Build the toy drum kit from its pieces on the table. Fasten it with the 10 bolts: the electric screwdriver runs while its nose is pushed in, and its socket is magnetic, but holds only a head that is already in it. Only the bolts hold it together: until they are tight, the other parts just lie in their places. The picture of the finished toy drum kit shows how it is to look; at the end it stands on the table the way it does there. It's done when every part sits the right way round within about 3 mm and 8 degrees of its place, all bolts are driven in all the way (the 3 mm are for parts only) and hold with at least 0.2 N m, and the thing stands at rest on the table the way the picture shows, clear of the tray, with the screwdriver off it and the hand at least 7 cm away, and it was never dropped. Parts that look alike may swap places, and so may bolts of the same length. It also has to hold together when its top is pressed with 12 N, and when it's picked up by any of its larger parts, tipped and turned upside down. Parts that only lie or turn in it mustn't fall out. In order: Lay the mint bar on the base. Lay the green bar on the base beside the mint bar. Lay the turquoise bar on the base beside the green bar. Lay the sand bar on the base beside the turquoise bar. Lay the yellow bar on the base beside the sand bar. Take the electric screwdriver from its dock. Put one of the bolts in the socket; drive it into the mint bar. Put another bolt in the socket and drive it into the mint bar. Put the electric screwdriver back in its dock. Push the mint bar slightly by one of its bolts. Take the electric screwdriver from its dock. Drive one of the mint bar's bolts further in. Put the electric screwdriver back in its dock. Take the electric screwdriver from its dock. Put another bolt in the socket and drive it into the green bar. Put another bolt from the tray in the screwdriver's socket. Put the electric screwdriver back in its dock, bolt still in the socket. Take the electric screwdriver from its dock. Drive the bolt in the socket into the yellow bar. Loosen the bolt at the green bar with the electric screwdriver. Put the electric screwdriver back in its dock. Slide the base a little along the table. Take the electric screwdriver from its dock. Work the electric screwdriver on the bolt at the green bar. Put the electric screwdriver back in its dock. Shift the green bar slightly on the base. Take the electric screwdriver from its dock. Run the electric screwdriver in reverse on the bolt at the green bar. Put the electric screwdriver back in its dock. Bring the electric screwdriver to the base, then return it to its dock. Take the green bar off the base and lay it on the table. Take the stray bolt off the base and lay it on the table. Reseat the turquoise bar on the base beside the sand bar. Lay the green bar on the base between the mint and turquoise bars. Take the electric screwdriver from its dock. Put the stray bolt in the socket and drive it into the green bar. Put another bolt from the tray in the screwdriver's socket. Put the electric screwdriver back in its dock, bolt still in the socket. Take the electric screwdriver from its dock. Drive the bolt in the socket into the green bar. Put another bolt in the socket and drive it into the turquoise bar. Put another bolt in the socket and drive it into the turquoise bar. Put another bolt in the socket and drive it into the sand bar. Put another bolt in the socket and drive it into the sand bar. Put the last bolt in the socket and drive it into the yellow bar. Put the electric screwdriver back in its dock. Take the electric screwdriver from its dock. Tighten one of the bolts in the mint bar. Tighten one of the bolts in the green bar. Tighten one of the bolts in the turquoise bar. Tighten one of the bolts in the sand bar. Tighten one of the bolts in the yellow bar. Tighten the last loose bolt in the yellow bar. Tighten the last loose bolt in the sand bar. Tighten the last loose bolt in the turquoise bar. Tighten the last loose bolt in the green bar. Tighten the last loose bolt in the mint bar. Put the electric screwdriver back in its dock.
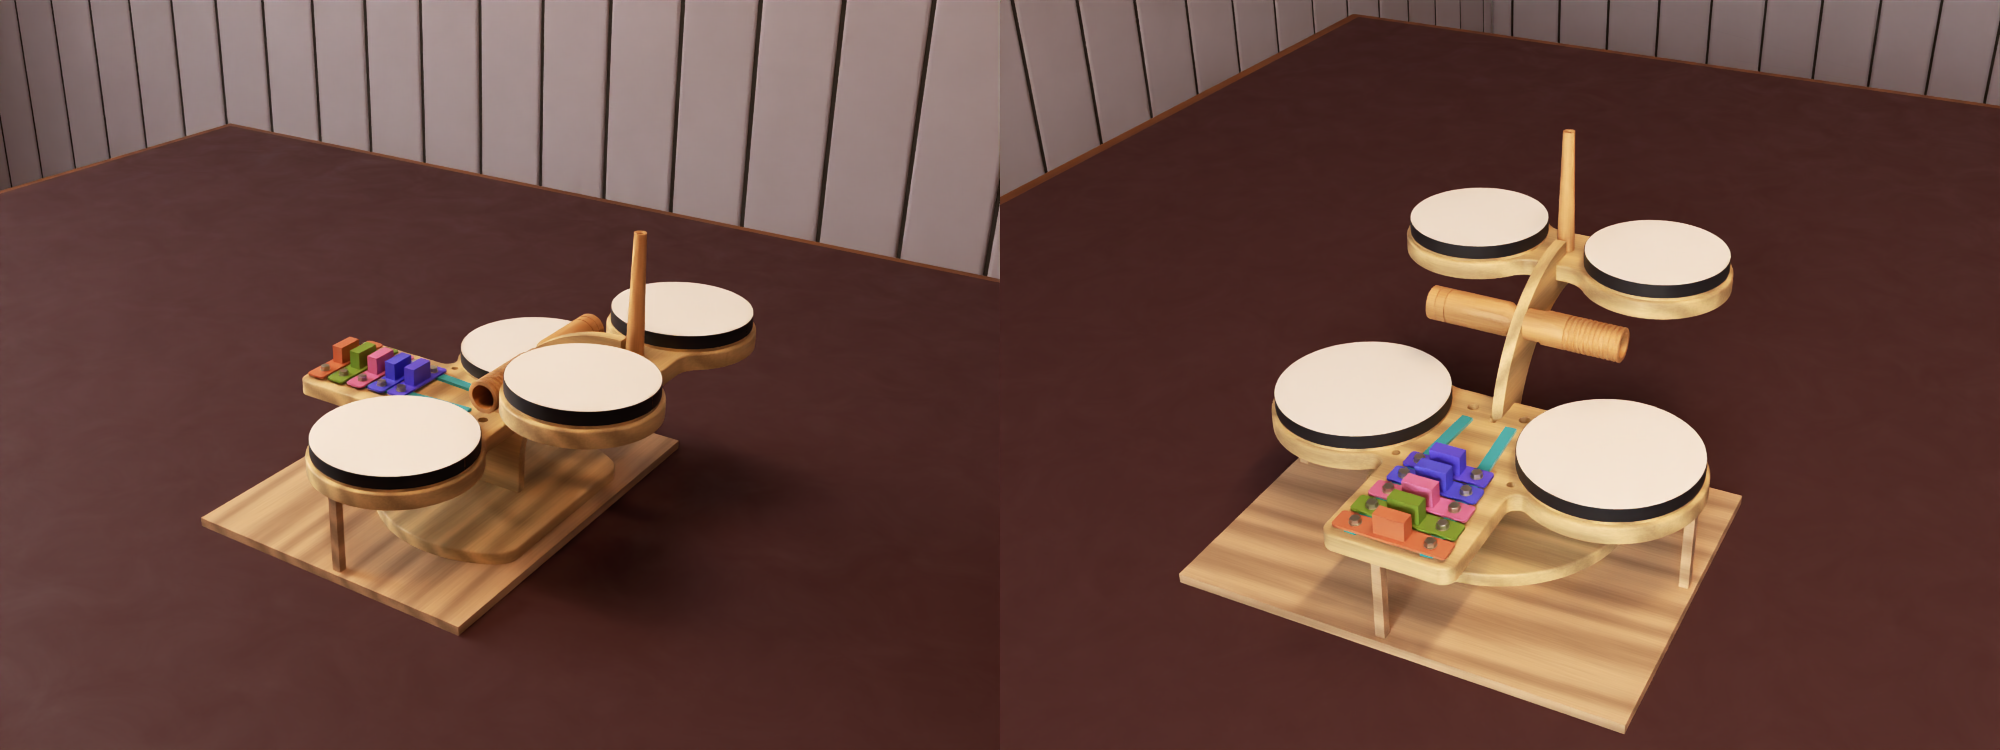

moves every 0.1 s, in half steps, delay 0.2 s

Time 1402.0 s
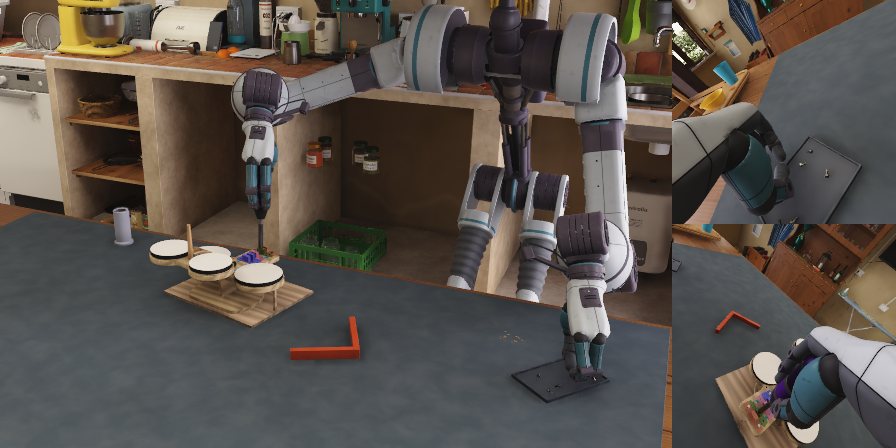C521 R458645661499600496489496401025t521535653i534578654m509582654e452625798 L605689550497600497496503600000t524455633i527428635m508446593e658689665

hold
hold
Rt501522494m500487495
Rt501523493
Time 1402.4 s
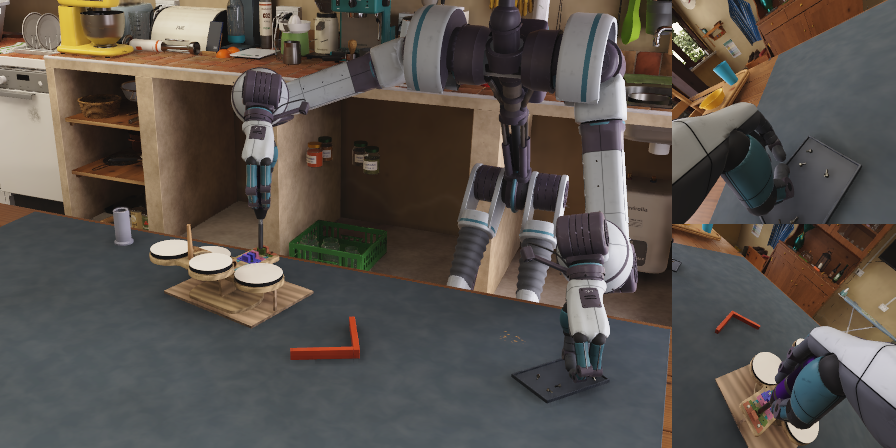C521 R458645661499600496489496401025t521535653i533578654m509582654e452625798 L605689550497600497496503600000t524455633i527428635m508446593e658689665

hold
hold
Rm499487495
hold
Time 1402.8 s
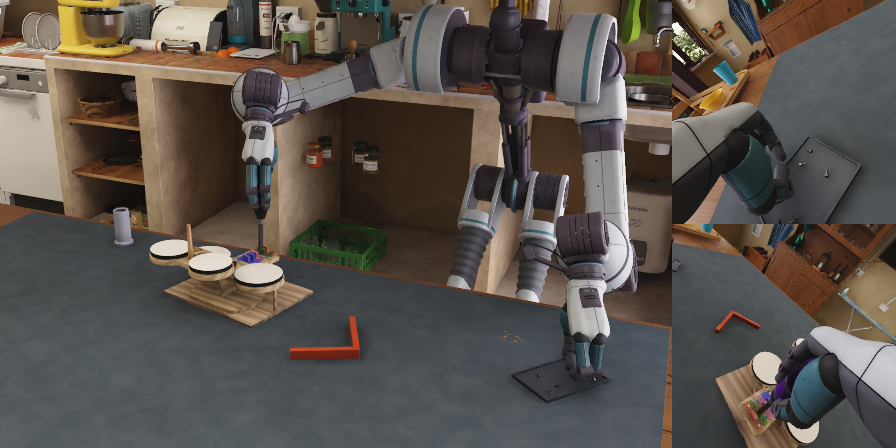C521 R458645661499600496489496401025t521535653i533578654m509582654e452625798 L605689550497600497496503600000t524455633i527428635m508446593e658689665

hold
Rt502523493
Re496488505
Re490464511
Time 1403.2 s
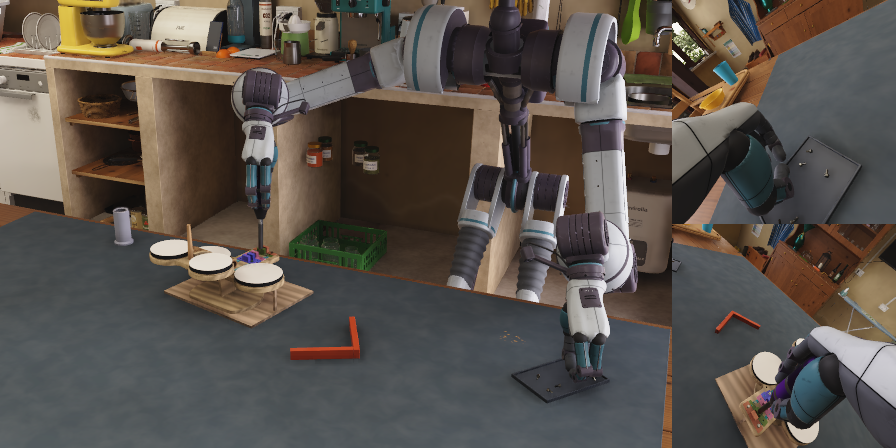C521 R458645661499600496489496401025t521535653i533578654m508582654e452625798 L605689550497600497496503600000t524455633i527428635m508446593e658689665

Re485446514
Ri499491498e485442514
Re489460509
Rt501524493
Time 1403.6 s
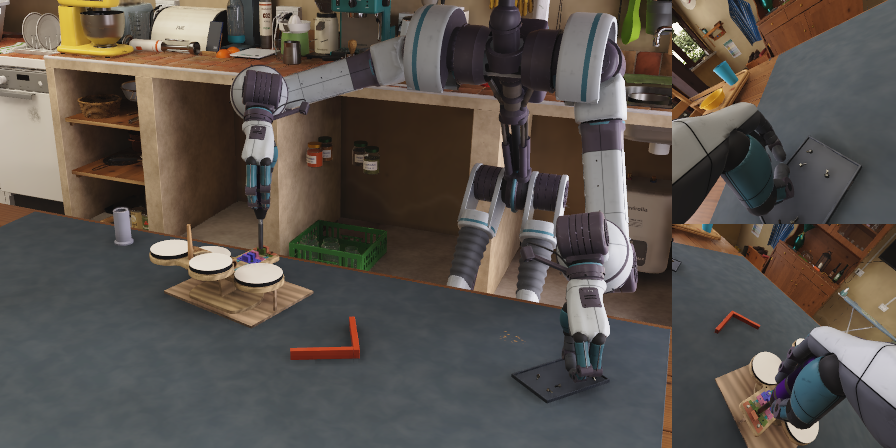C521 R458645661498600496489496401025t521535653i533578654m508582654e450616800 L605689550497600497496503600000t524455633i527428635m508446593e658689665

Rt501523493i498491497
Rt501522493i498492497
hold
hold
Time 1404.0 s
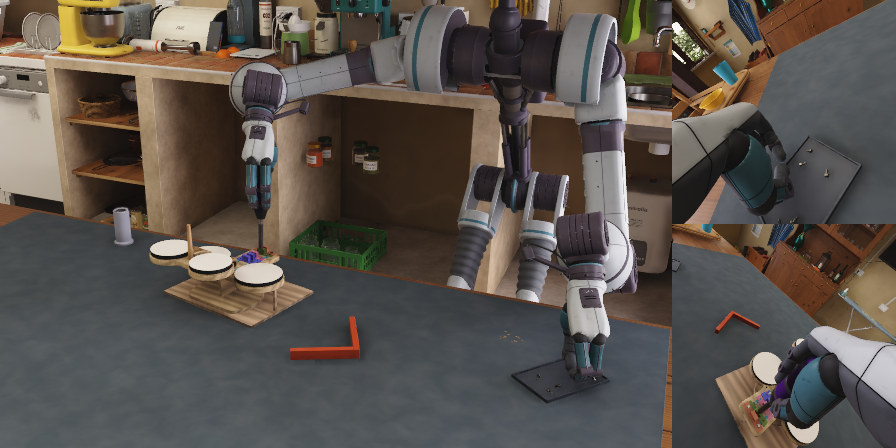C521 R458645661499600496489496401024t521535653i533578654m508582654e449614801 L605689550497600497496503600000t524455633i527428635m508446593e658690665

hold
Rt501523493i499491497
R500498500t501524493m500486495
R500494500
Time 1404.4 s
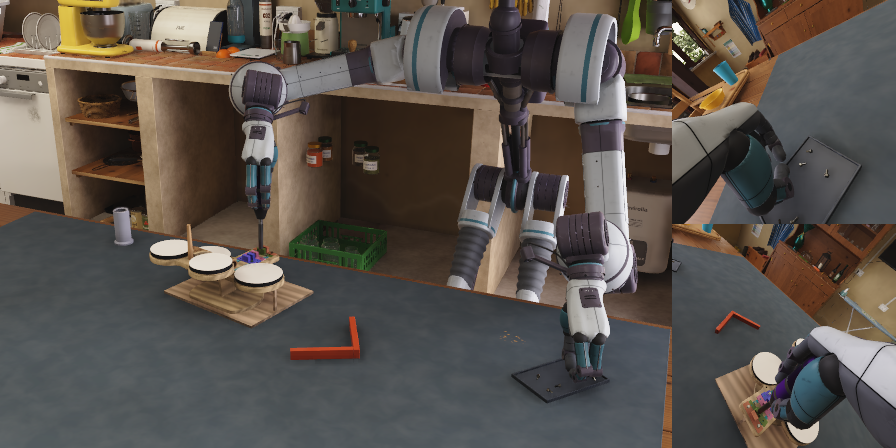C521 R458645661499600496489496401025t521535653i533578654m508582654e449614801 L605689550497600497496503600000t524455633i527428635m508446593e658690665

R503488501501498502500
R503482501500494500500
R503482498500484500500t501523493
R502484496500472500500m500487494
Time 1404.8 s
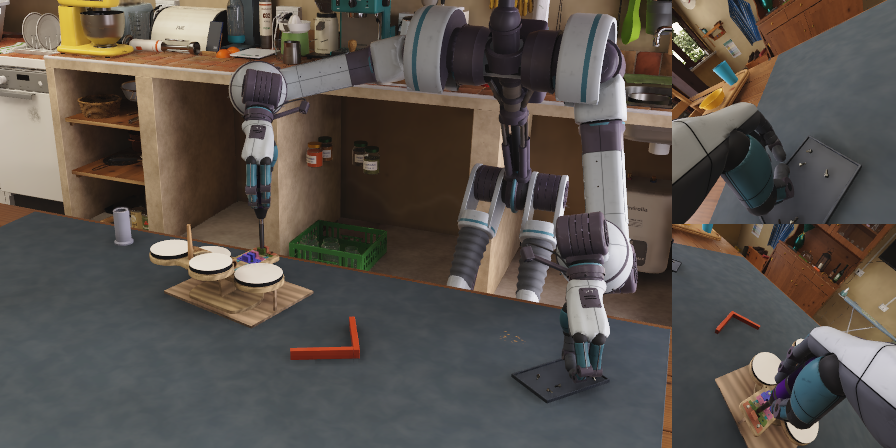C521 R458644661498600496490496401024t521535653i534578654m509582654e449613800 L605689550497600497496503600000t524455633i527428635m508446593e658690665

R503488493502460499500
R505492492502454499500
R506496491502450499500
R507496493503448498500t501524493m499486495
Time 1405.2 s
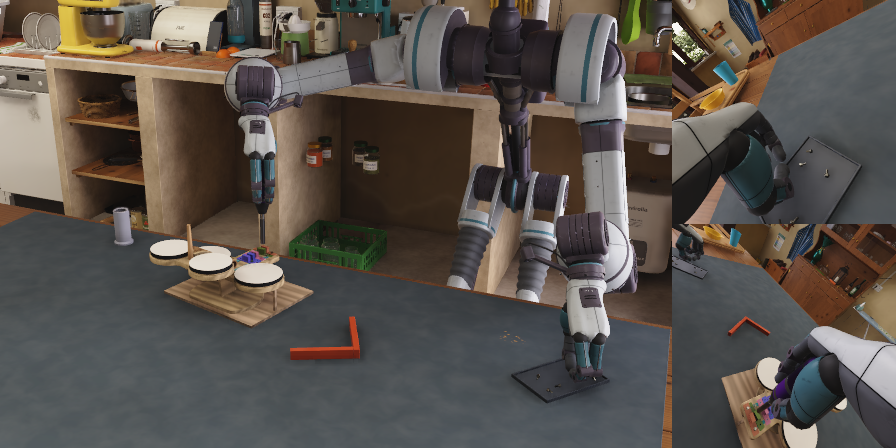C521 R459642660499600496512497401024t521535653i534578654m509582654e448614797 L605689550497600497496503600000t524455633i527428635m508446593e658690665

R507494493503448498500
R506492491502448499500
R506494491502446499500
R507494493503446498500
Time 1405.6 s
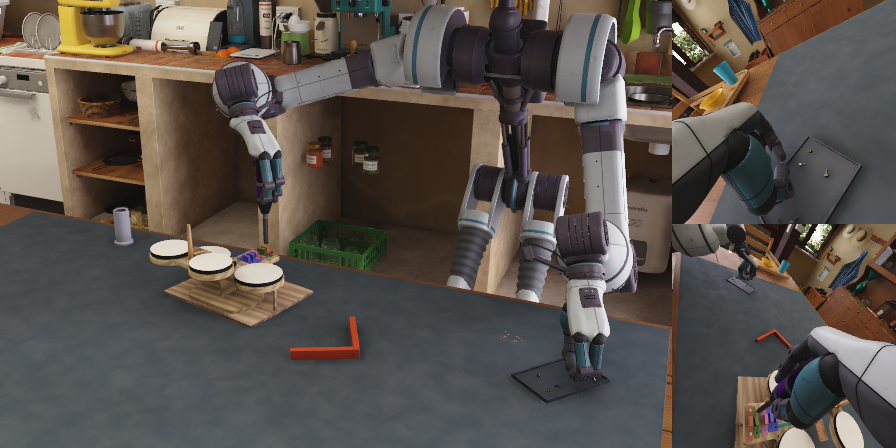C521 R461641658501600498552497415024t521535653i534578654m509582654e447621786 L605689550497600497496503600000t524455633i527428635m508446593e658690665

R507496493503452498500
R506496494503460498500t501523493
R502496496503472501500
R502496499503482501500
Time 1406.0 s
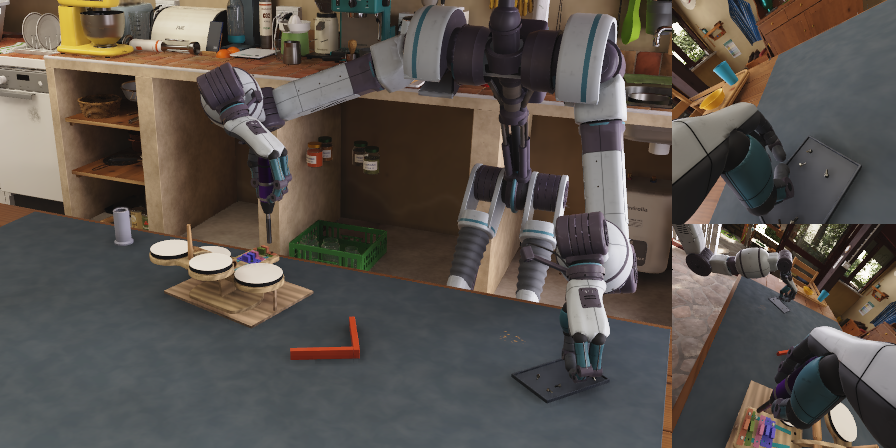C521 R462641657503600499576497435024t521535653i534578654m509582654e447626774 L605689550497600497496503600000t524455633i527428635m508446593e658690665

R502496499
hold
hold
hold
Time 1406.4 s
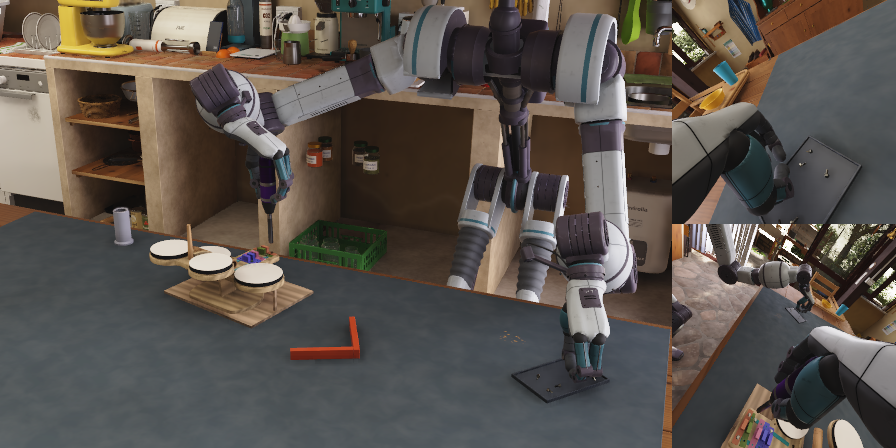C521 R462640656503600500583498444024t521535653i534578654m509582654e447627770 L605689550497600497496503600000t524455633i527428635m508446593e658690665

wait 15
Ri498492498
hold
hold
hold
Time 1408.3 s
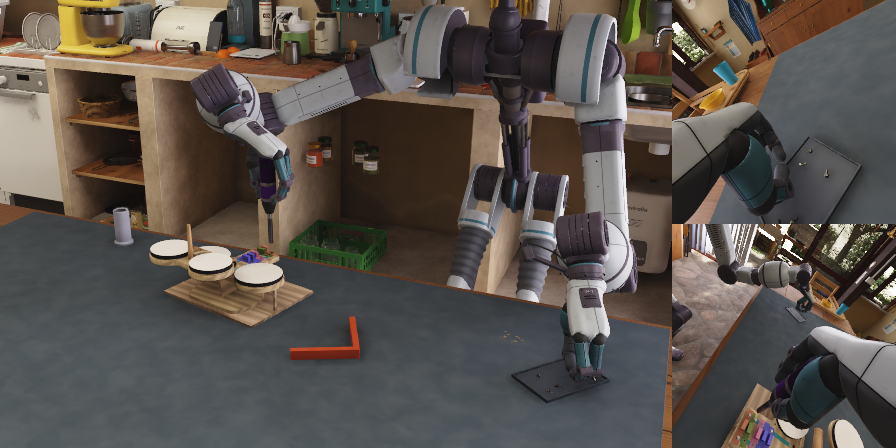C521 R462640656503600501583498444025t521535653i534578654m509582654e447627770 L605689550497600497496503600000t524455633i527428635m508446593e658690665

hold
Rt501522493
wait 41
R496500500501502497500
R488502500500504493500
R479506501499508487500
R473508502499510484500
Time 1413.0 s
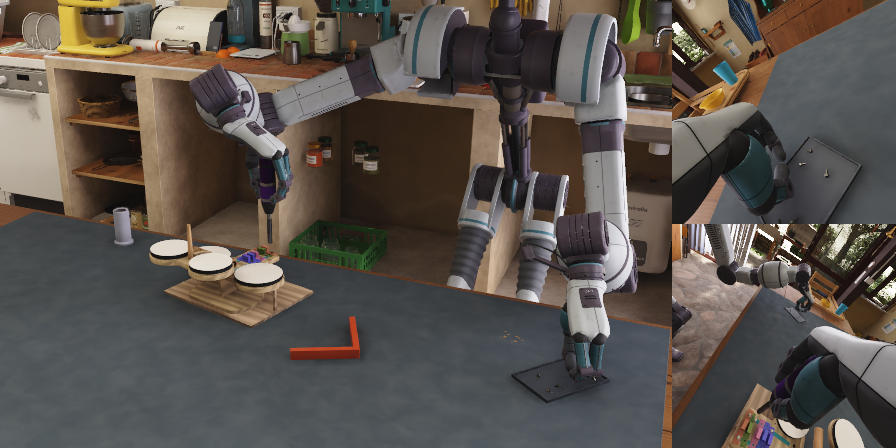C521 R461641656505600501582496443025t521535653i533578654m509582654e447627770 L605689550497600497496503600000t524455633i527428635m508446593e658690665

R467510504500510481500
R464512503500512481500
R469512503499512484500
R473508502499510487500
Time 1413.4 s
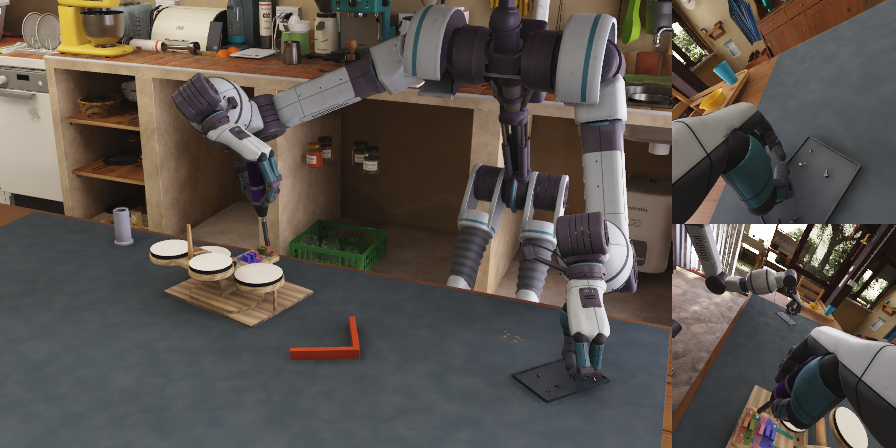C521 R455643657520598500575485436025t521535653i533578654m509582654e448629772 L605689550497600497496503600000t524455633i527428635m508446593e658690665

R485510502
R494510501501502497500
R503508501
R503504501
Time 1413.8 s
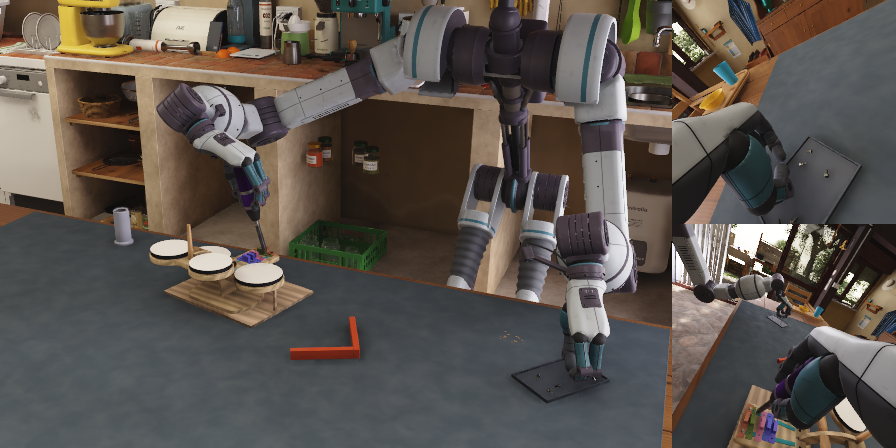C521 R452646657525597499572481433025t521535653i533578654m509582654e449630773 L605689550497600497496503600000t524455633i527428635m508446593e658690665

R503502501
hold
hold
hold
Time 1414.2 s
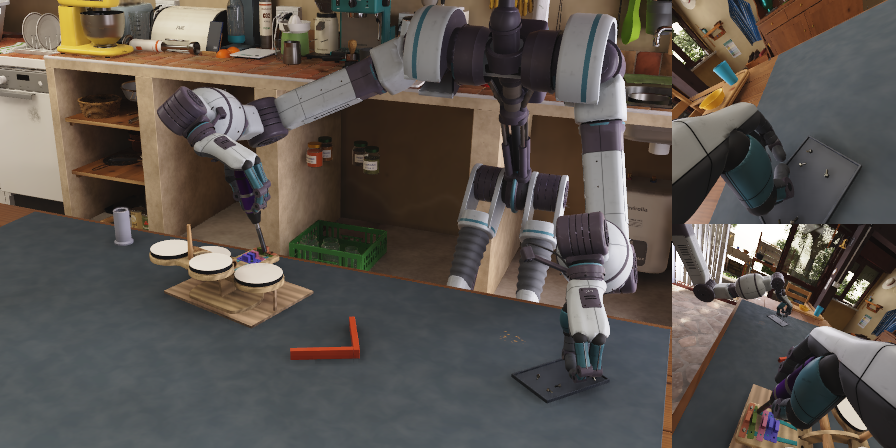C521 R453647657525597499572481433025t521535653i533578654m509582654e449631774 L605689550497600497496503600000t524455633i527428635m508446593e658690665

R500496500
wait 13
R502498499
R501498497
hold
hold
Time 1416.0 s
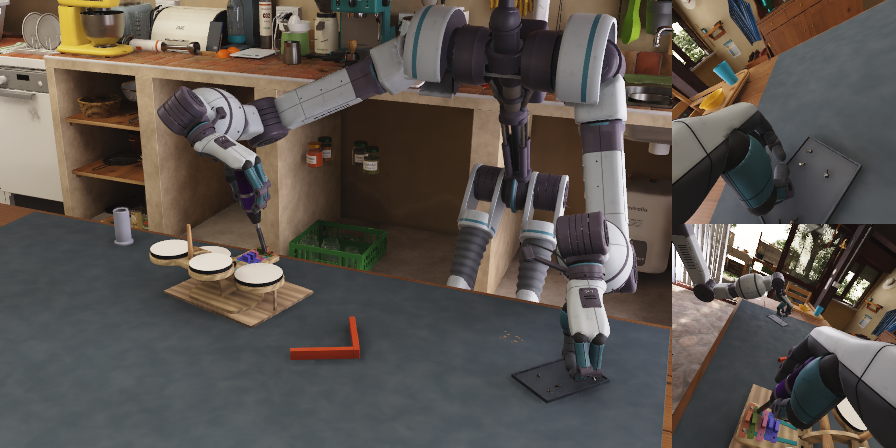C521 R453647657525597499572481433025t521535653i533578654m509582654e449631773 L605689550497600497496503600000t524455633i527428635m508446593e658690665

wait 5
Rt500522493
hold
hold
hold
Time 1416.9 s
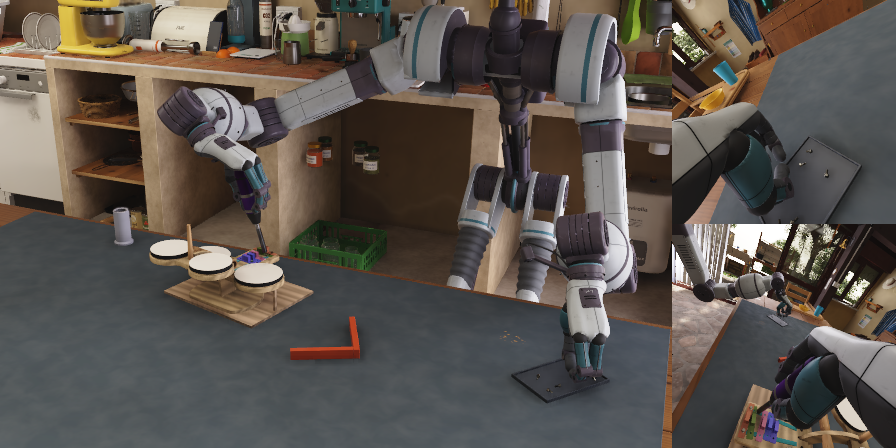C521 R453647657525597499572481433025t521535653i533578654m509582654e449631773 L605689550497600497496503600000t524455633i527428635m508446593e658690665

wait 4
Rt502522493
hold
hold
hold
Rt502523493
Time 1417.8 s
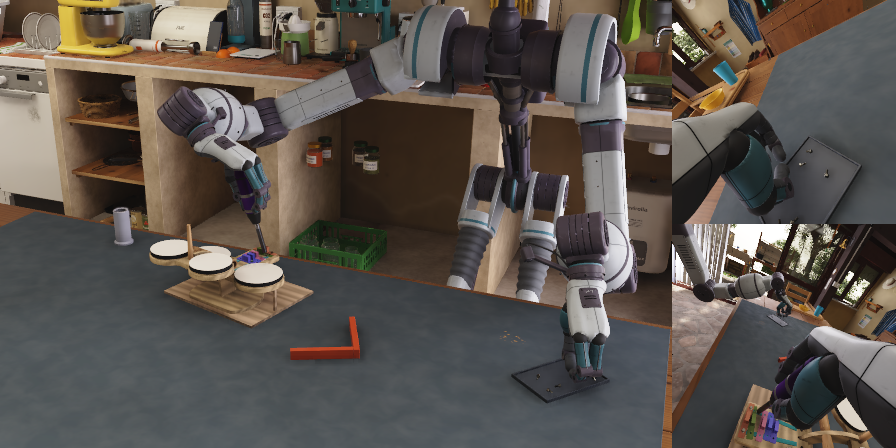C521 R453647657525597499572481433025t521535653i533578654m509582654e449631773 L605689550497600497496503600000t524455633i527428635m508446593e658690665

hold
R502496499
hold
R502498499
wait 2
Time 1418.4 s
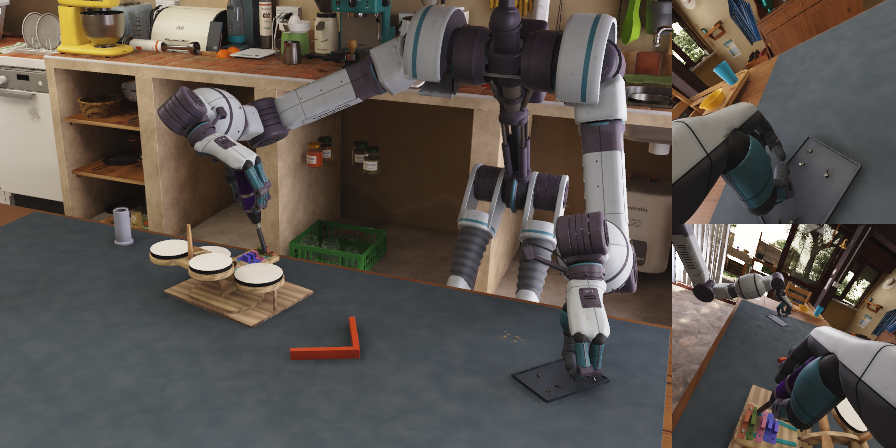C521 R453647657525597499572481433025t521535653i533578654m509582654e449631773 L605689550497600497496503600000t524455633i527428635m508446593e658690665

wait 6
R502500499
hold
hold
R501500502
R501502502
hold
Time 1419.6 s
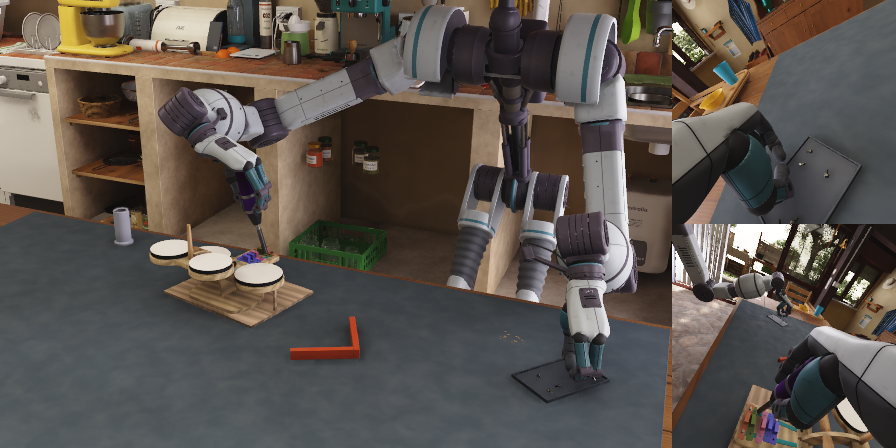C521 R453647656525597499572481433025t521535653i533578654m509582654e450631773 L605689550497600497496503600000t524455633i527428635m508446593e658690665

R500500500
hold
R502500499
hold
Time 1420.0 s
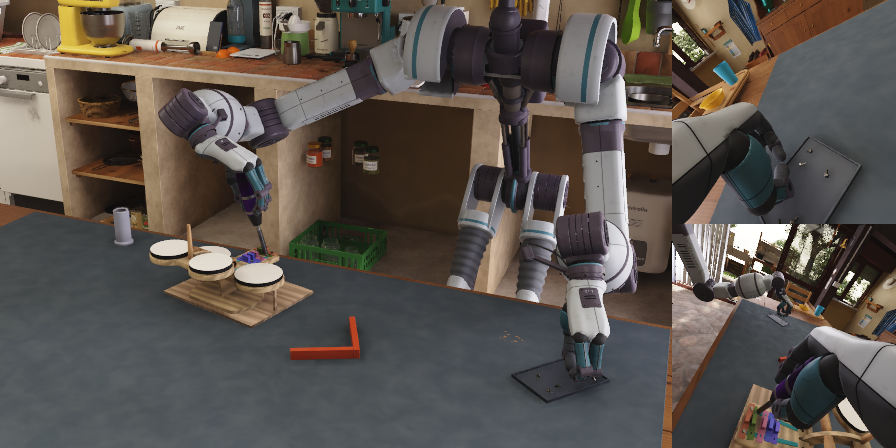C521 R453648657525597499572481433025t521535653i533578654m509582654e450631773 L605689550497600497496503600000t524455633i527428635m508446593e658690665

hold
hold
Rm500486494
Re511524488
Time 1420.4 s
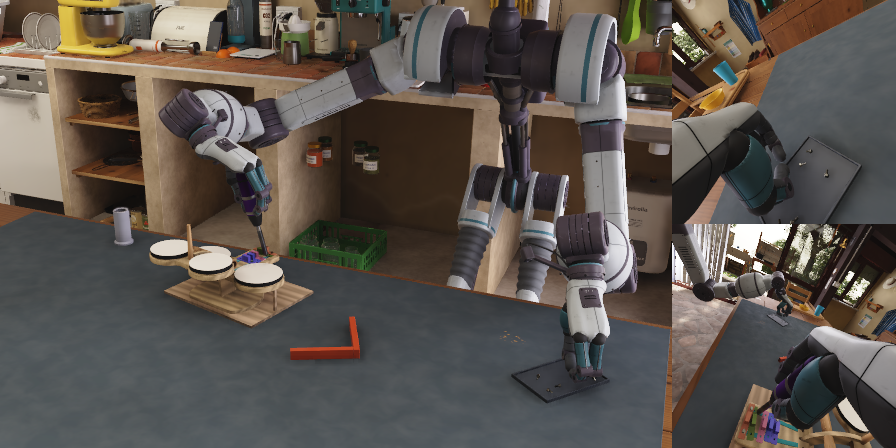C521 R453648657525597499572481433024t521535653i533578654m509582654e450631773 L605689550497600497496503600000t524455633i527428635m508446593e658690665

hold
R500500500
R500500500499498498500
hold
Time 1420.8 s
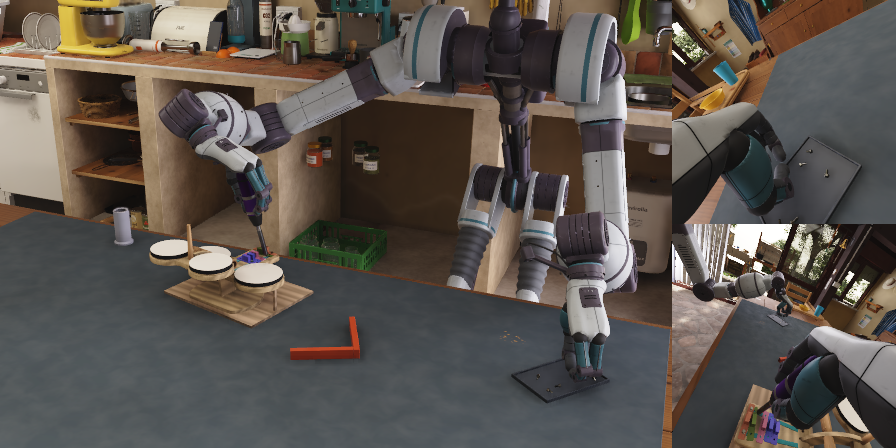C521 R453648657525597499572481433025t521535653i533578654m509582654e451634772 L605689550497600497496503600000t524455633i527428635m508446593e658689665

hold
hold
hold
hold
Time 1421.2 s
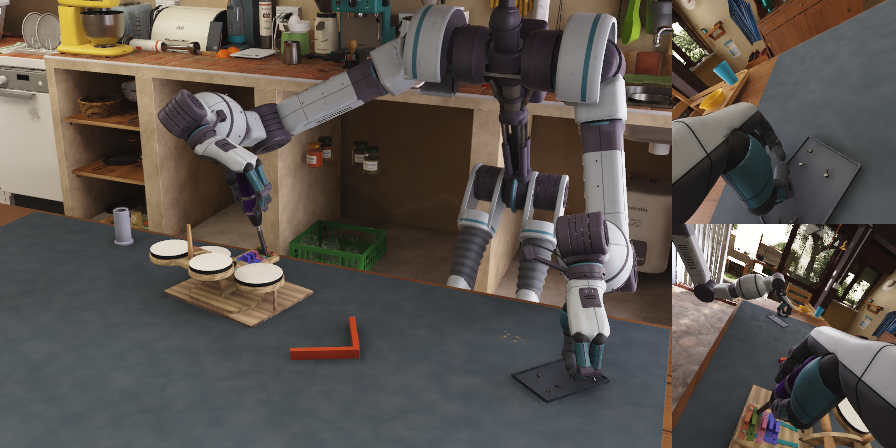C521 R453648657525597498572480434025t521535653i533578654m509582654e451635771 L605689550497600497496503600000t524455633i527428635m508446593e658689665

hold
hold
hold
Re507514496
hold
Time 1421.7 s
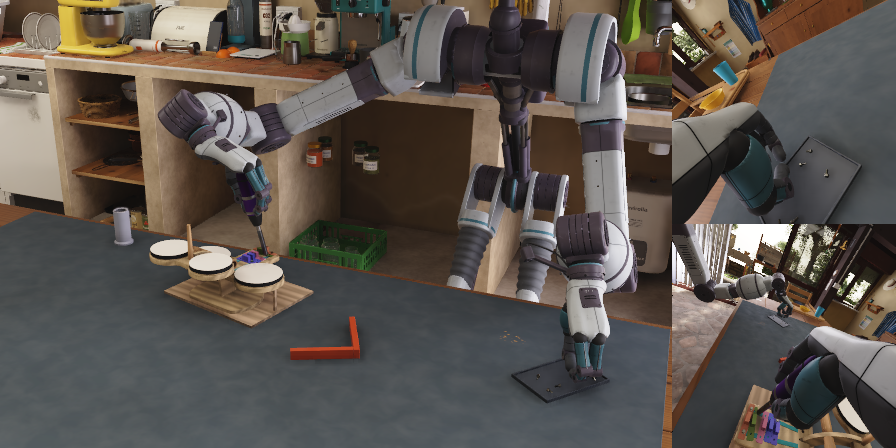C521 R453648657525597499572480434025t521535653i533578654m509582654e451635771 L605689550497600497496503600000t524455633i527428635m508446593e658689665

hold
Ri499491497
R500500500t502524493
hold
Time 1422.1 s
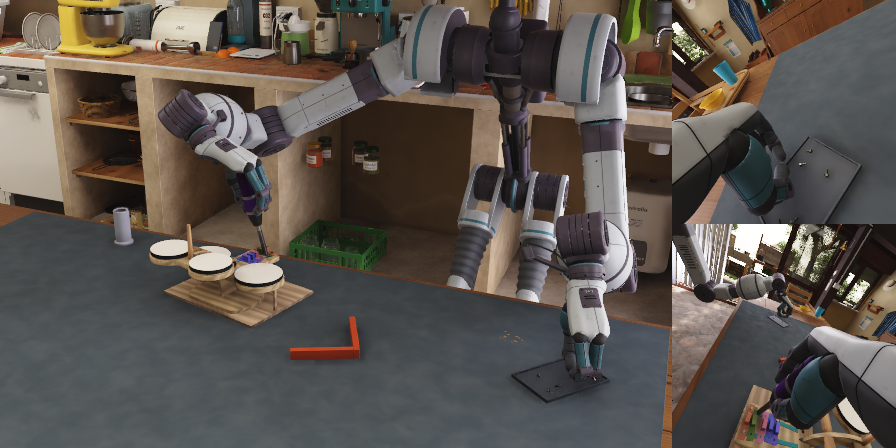C521 R453648657525597498572480434025t521535653i533578654m509582654e452636771 L605689550497600497496503600000t524455633i527428635m508446593e658689665

hold
hold
hold
hold
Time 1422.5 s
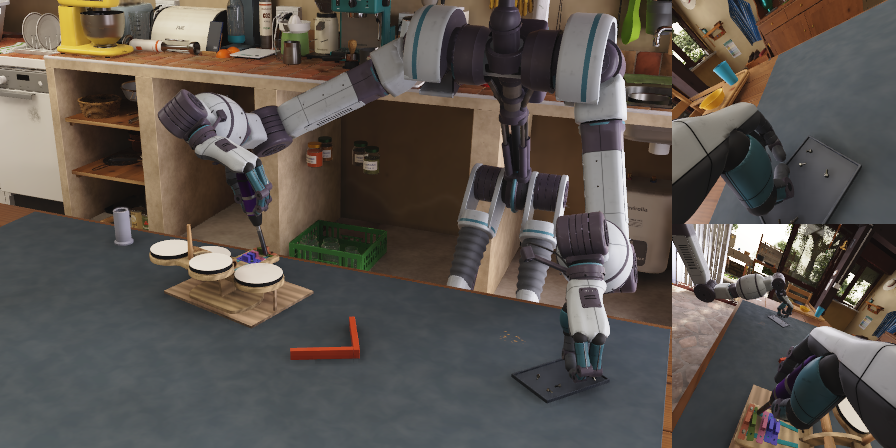C521 R453648657525597499572480434024t522535653i534578654m509582654e452636771 L605689550497600497496503600000t524455633i527428635m508446593e658689665

hold
Rm499486494
hold
hold
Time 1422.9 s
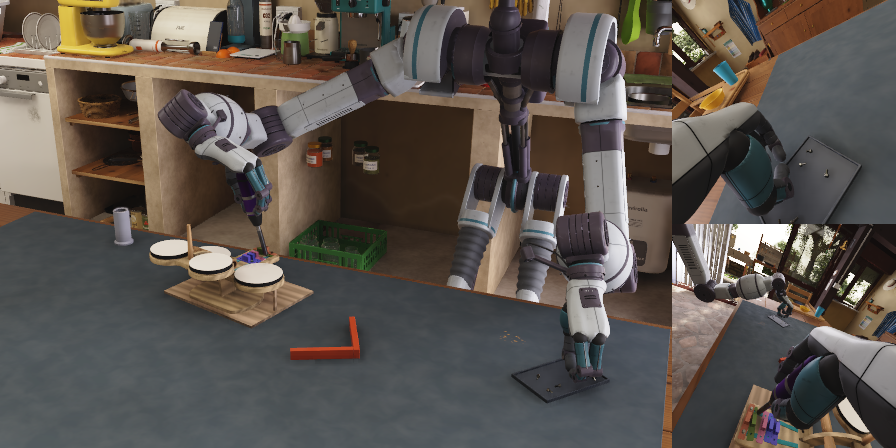C521 R453648657525597499572480434024t522535653i534578654m509582654e452636771 L605689550497600497496503600000t524455633i527428635m508446593e658689665

hold
hold
hold
hold
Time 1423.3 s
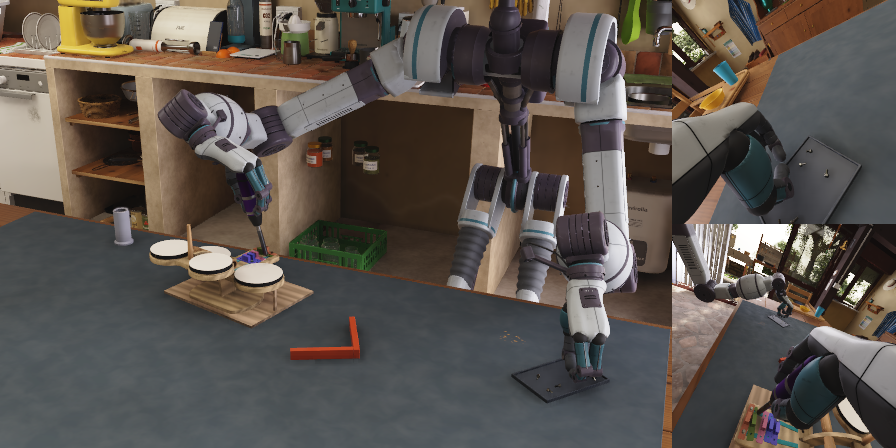C521 R453648657525597499572480434024t522535653i534578654m509582654e452636771 L605689550497600497496503600000t524455633i527428635m508446593e658689665

hold
hold
hold
hold
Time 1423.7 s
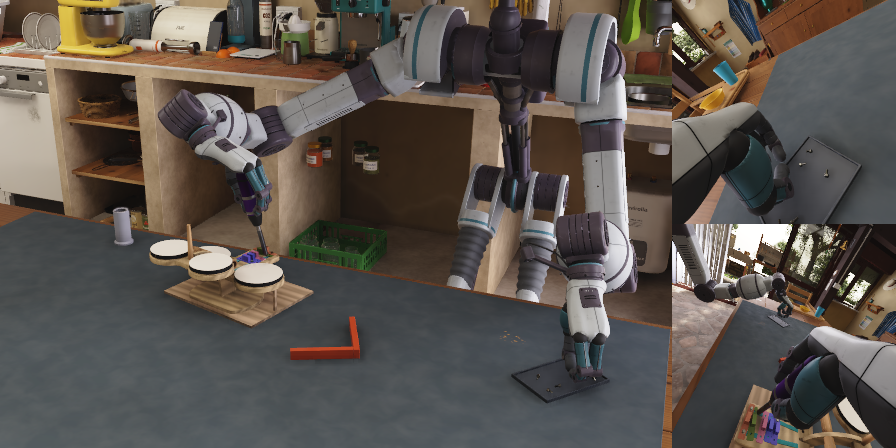C521 R453648657525597499572480434024t522535653i534578654m509582654e452636771 L605689550497600497496503600000t524455633i527428635m508446593e658689665

hold
hold
R502500499500508500500
R502500499503516501500
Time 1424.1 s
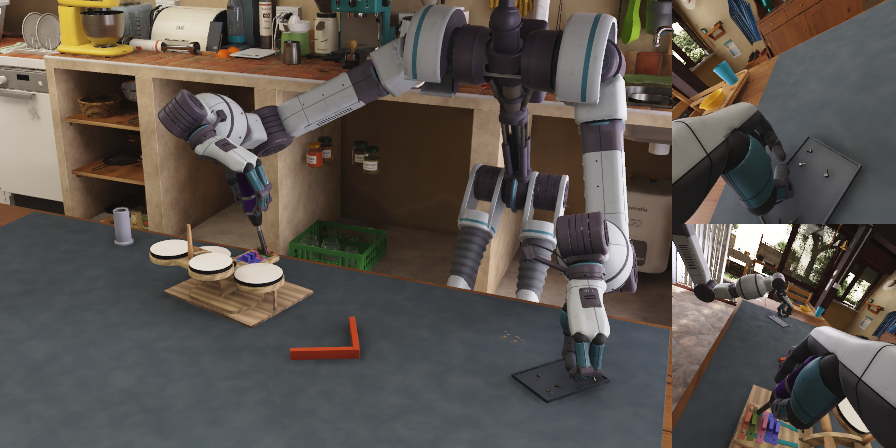C521 R453648657525597499572480434024t522535653i534578654m509582654e452636771 L605689550497600497496503600000t524455633i527428635m508446593e658689665

R501498502504522500500
R501498502504526500500
R500498500504526500500
R500498500504526500500
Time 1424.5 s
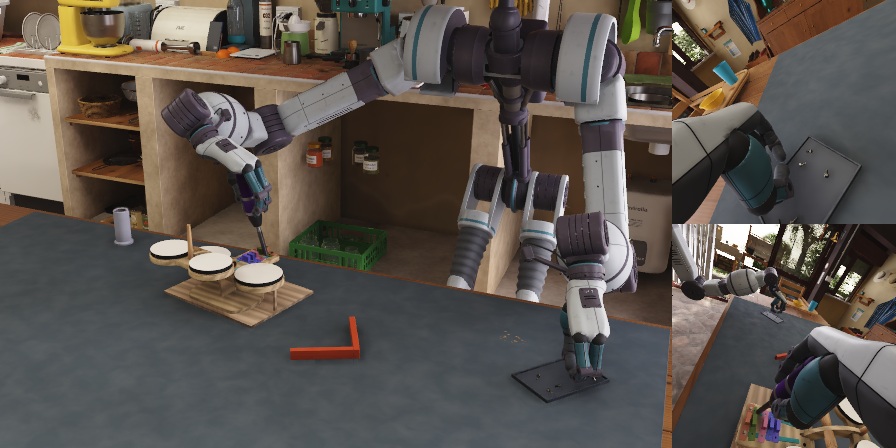C521 R453648656525597498564482425024t521535653i534577654m509582654e452635776 L605689550497600497496503600000t524455633i527428635m508446593e658689665

R502500499506526499500
R503500498504524500500
R502502499506524501500
R502502499506524501500
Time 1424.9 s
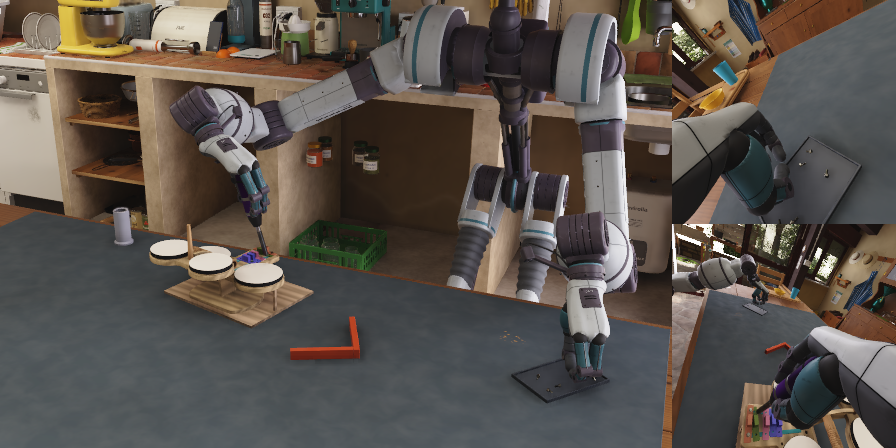C521 R453648656525597498547486413024t521535653i534577654m509582654e452634781 L605689550497600497496503600000t524455633i527428635m508446593e658689665

R502500499504526500500
R503500501504526500500
R501500502504526500500
R501500502504524500500
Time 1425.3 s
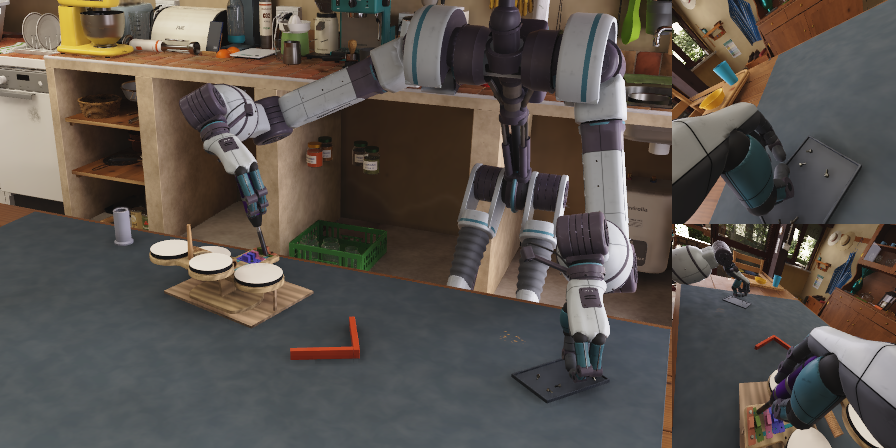C521 R454648656524597498532490406024t521535653i534577654m509582654e452631786 L605689550497600497496503600000t524455633i527428635m508446593e658689665

R500500500504524500500
R499500498504526500500
R501500497504526500500
R501498497506524501500
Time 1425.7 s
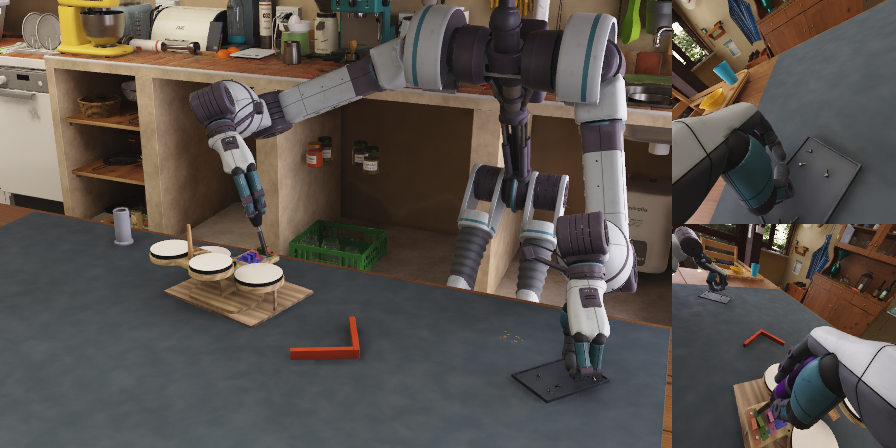C521 R454648656524597497515494401024t521535653i534577654m509582654e452628790 L605689550497600497496503600000t524455633i527428635m508446593e658689665

R501500497506524501500
R502500499506526501500
R503500501504526500500
R503500501504524500500
